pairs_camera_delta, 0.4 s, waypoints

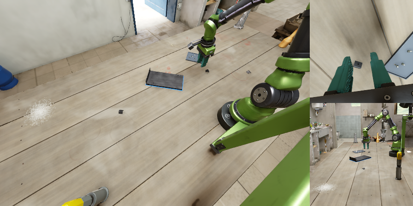R 292 -252 690, 14 47 87, -30 -81 50, 34. Camera 531, 0 -52 -85

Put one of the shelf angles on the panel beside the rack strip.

position x=+43 y=+10 z=+20 rotation rx=-0.1 ry=+15.9 rz=+24.2
